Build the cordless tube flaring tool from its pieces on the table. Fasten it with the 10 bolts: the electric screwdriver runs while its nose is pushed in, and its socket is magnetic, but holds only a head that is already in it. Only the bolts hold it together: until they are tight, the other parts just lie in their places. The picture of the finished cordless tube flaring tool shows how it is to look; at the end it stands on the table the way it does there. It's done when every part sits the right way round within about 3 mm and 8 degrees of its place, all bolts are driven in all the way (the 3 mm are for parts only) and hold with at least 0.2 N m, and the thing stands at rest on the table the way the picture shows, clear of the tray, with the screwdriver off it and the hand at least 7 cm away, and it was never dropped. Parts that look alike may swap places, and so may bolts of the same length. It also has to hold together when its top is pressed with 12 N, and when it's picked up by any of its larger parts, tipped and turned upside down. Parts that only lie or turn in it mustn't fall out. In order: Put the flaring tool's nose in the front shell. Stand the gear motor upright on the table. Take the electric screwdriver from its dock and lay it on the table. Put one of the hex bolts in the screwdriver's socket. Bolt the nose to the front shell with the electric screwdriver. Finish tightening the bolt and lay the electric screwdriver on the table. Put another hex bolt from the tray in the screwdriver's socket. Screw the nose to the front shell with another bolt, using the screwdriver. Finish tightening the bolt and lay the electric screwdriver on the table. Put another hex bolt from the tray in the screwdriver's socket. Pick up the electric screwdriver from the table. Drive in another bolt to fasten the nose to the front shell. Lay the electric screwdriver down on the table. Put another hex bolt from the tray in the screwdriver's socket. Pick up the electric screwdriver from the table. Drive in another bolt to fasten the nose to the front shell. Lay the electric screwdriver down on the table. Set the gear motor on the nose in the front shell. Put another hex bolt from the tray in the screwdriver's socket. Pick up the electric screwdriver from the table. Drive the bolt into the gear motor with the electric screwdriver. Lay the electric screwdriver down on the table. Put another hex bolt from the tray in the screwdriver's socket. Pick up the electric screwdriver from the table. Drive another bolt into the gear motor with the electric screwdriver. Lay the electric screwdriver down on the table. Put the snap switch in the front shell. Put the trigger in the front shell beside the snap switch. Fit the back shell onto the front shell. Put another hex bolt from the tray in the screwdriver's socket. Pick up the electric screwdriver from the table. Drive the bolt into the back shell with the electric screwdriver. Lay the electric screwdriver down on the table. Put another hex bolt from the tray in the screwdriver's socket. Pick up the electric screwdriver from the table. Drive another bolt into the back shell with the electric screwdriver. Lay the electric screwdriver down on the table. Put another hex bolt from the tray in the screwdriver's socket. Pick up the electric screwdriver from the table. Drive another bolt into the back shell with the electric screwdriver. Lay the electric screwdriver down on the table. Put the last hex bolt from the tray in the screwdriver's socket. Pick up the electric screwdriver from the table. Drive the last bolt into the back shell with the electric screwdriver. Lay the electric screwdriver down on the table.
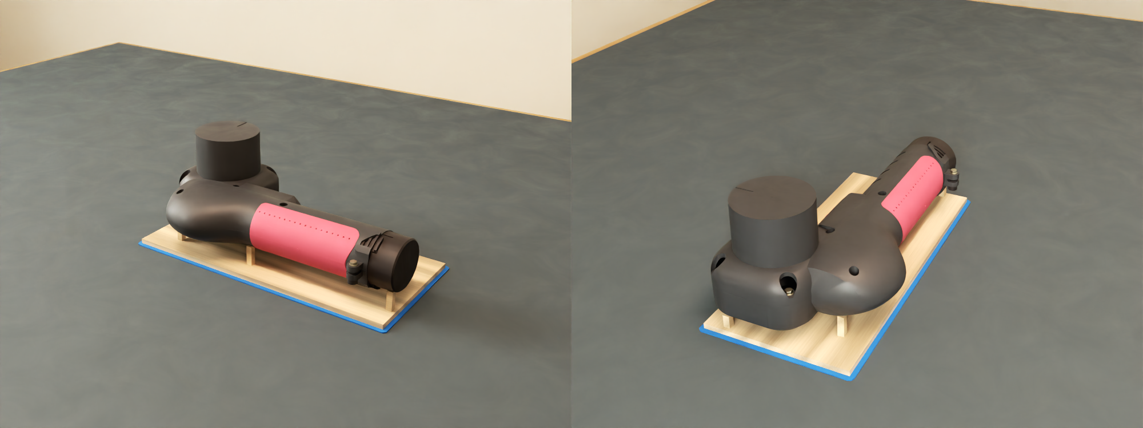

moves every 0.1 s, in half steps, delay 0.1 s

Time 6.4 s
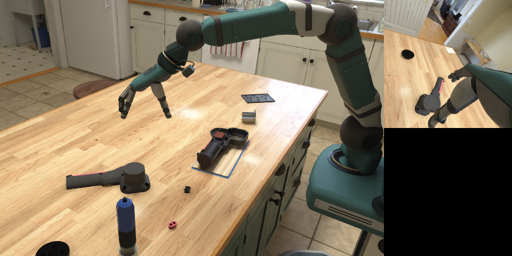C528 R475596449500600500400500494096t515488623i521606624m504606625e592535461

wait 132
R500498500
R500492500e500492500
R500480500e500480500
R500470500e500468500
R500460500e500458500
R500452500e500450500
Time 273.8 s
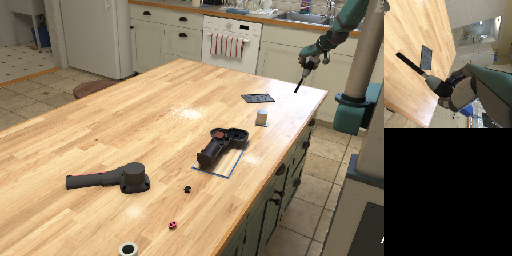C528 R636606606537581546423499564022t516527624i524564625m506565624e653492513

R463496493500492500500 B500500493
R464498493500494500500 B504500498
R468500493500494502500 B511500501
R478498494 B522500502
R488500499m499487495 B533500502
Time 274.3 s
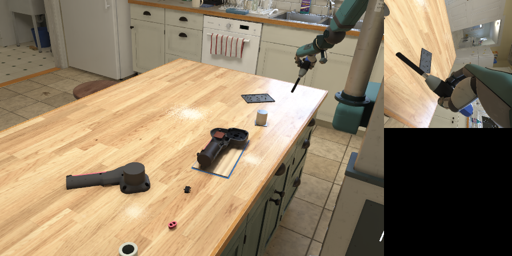C528 R632606607535581548421499561022t516527624i524564625m506564624e652492514

R494500501500498500500 B542500502
B550500502
B557500501
B564500501
R502498500 B568500500
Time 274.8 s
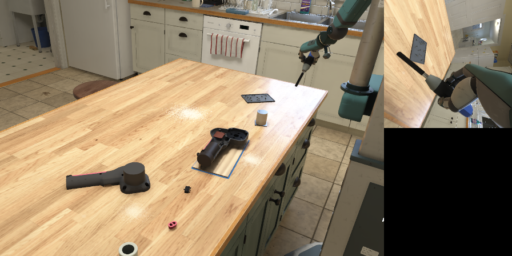C528 R643606628535581548420499560022t516527624i523564625m505564625e663492534

R504498500 B571500500
B572500500
B572500500
B570500500
B566500499
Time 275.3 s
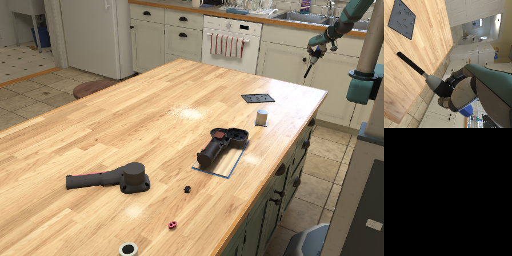C528 R665606663535581548420499560022t516527624i523564625m505564625e686492571

B561500500
B555500500
Rt501526491 B547500500
Ri498483493 B539500499
B529500500
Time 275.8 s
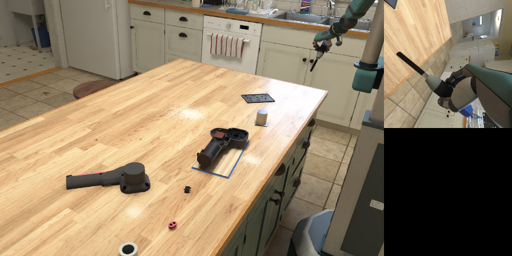C528 R679606687535581548420499560022t515527624i524564625m505564625e700492594

B519500500
hold
hold
R500496496
hold
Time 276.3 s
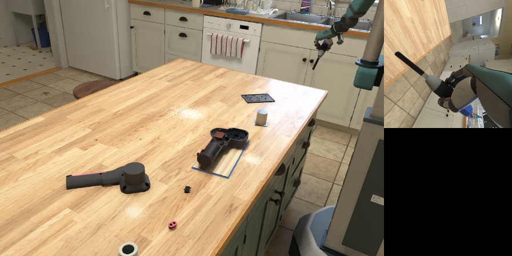C528 R681606690535581548420499560022t515527624i524564625m505564625e702492598

R504498502
hold
Rt502527491
R498498498
R498498498
hold
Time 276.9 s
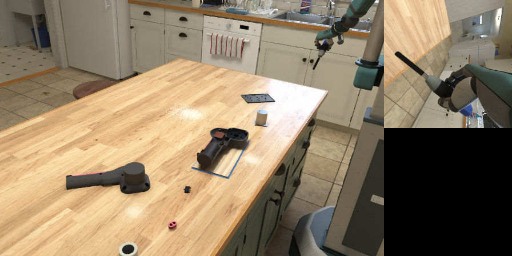C528 R681606690535581548420499560022t515527624i524564625m505564625e702492598

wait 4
Rt503527491
hold
hold
Rm500487494
hold
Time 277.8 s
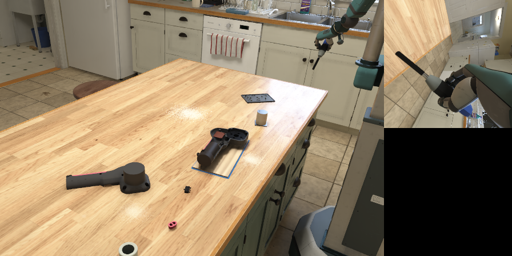C528 R681606690535581548420499560022t515527624i524564625m505564625e702492598

hold
hold
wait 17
R498498498 B500500503
R492498497500498500500 B501500508
R482498496500496500500 B501500515
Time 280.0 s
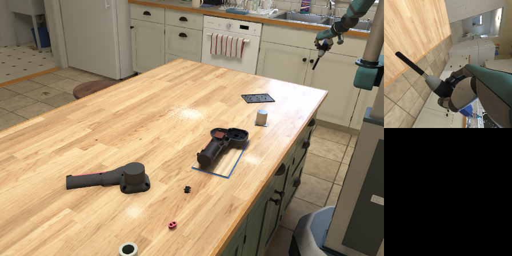C528 R681606690535581548420499560022t516527624i524564625m506564624e702492598

R472498494500494500500 B501500523
R467498491500494500500 B502500531
R463496489500494500500 B503500537
R465498489500494500500m500487495 B503500543
R467498487500494500500 B503500549
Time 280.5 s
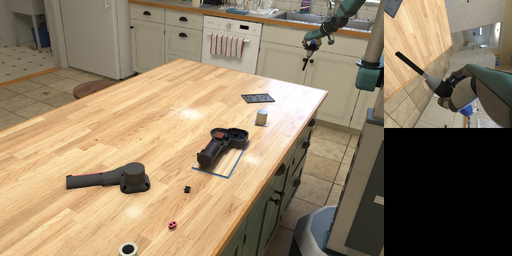C528 R657606685527581553412499547022t516527624i524564625m506564624e691492597

R467498483500494500500 B504500555
R469496483500494500500 B504500561
R471498483500494500500 B504500566
R473498484500494500500 B505500571
R476498482500494500500 B505500575
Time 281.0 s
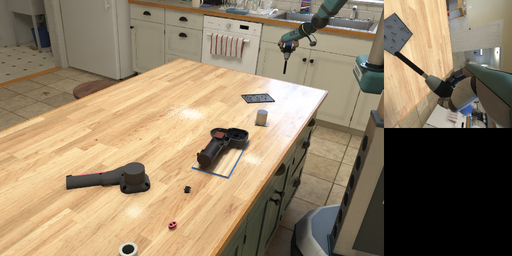C528 R624606670513581557403499524022t515527624i524564625m507564625e679492593

R481496484 B506500579
R483496482500496502500 B506500582
R487496485 B506500585
R489498487500496500500 B505500587
R493498487 B506501588
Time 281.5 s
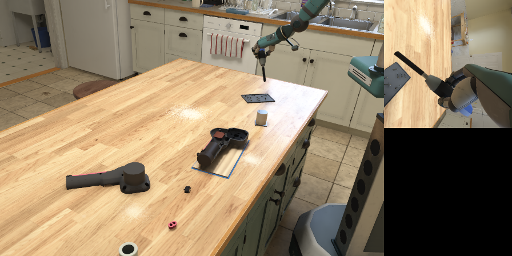C528 R582606634492581558401498489022t515527624i524564625m507564625e660492580

R495498490 B506501589
R497498492 B506501590
B506500589
R502496496500500500500 B506500588
B506500587
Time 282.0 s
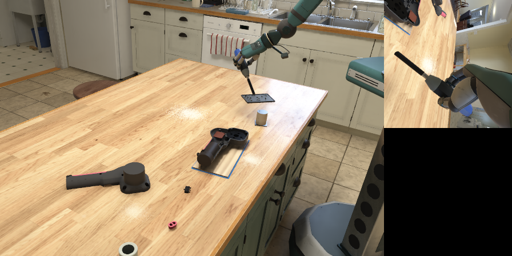C528 R558606594475581553408498460022t515527624i524564625m507564625e650493568

R502498504t503527491 B506500585
R501498506 B506500582
R503498510500502500500 B506500579
R505496514 B505500575
R502496518500504500500 B505500571
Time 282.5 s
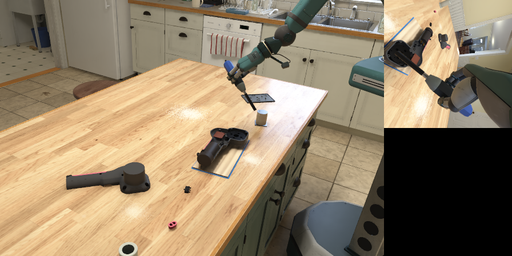C528 R548606551461581544424499435022t516527624i524564625m507564625e643492552

R500498520500504500500 B505500566
R500498524500504500500 B504500560
R498498528500506500500 B504500555
R498496528500506500500 B504500549
R497498530500506500500 B503500543
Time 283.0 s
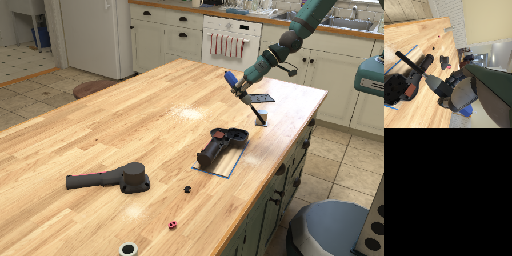C528 R548606521453581536438499422022t516527624i524564625m507564625e641492540

R495498532500506500500 B502500536
R495496532500506500500 B502500529
R493496536500506500500 B502500522
R492498539500508500500 B501500515
R493498537500508500500 B501500508
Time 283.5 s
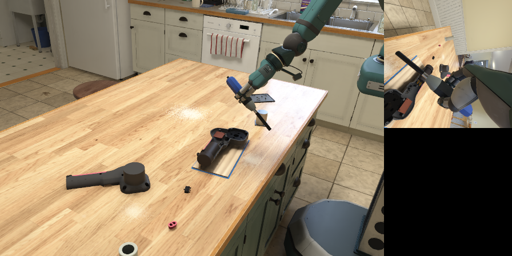C528 R549606510451581532444499417022t516527624i524564625m507564624e640492535

R495498538500508500500
R495498534500506500500
R496498526
R499496514500502500500
hold
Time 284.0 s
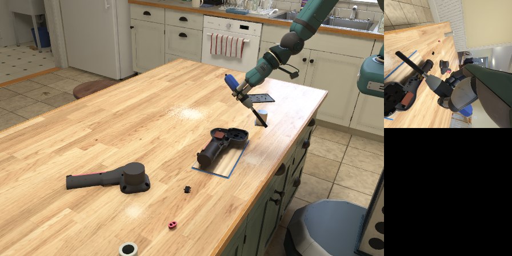C528 R547606516452581534440499420022t516527624i524563625m507564624e639492538

R500498502500500500500
R500498502m499487494
hold
hold
Rt503527491
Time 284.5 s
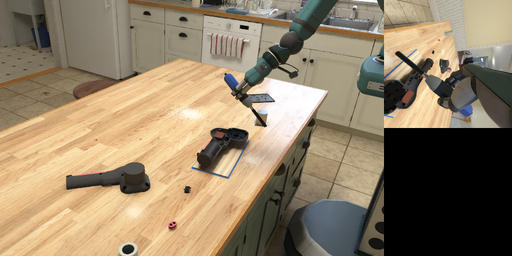C528 R547606517452581535440499420022t516527624i524563624m507564624e639492538

hold
hold
Ri497484494
hold
hold
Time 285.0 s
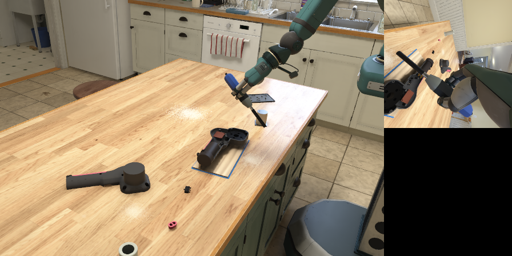C528 R547606517452581535440499420022t517527624i524563624m507563624e639492538

hold
Rt502527491
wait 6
Rt501527491
hold
hold
hold
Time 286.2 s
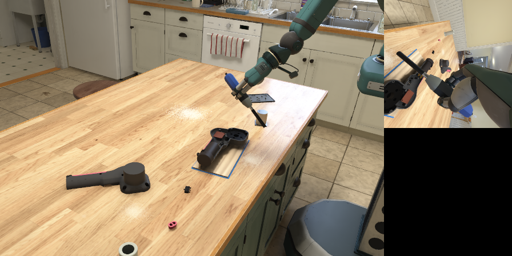C528 R547606517452581535440499420022t516527624i524564624m507563624e639492538

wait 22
Ri498485495
hold
hold
hold
hold
hold
hold
hold
hold
hold
hold
hold
hold
hold
Rt501527491
hold
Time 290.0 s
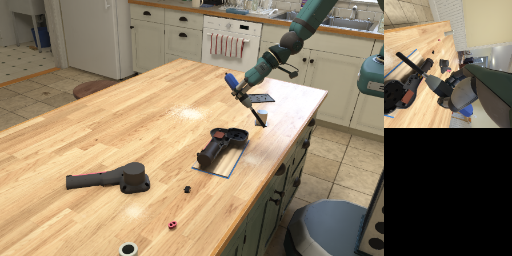C528 R547606517452581535440499420022t516527624i524564625m507563624e639492538

hold
hold
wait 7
R497482510500502500500
R492466521498506500500
R488474549495516493500
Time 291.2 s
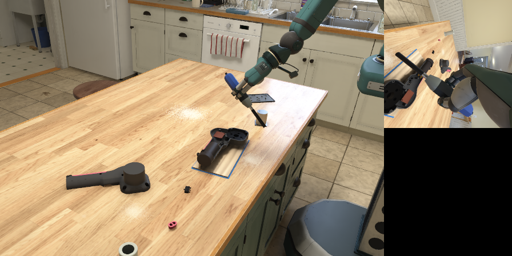C528 R546604519453581535439499421022t516527624i524564625m507563624e641490539

R481500575489526487500
R480526589485534485500
R482540591483536486500
R486544593485536487500
R485544597485536489500m498487495
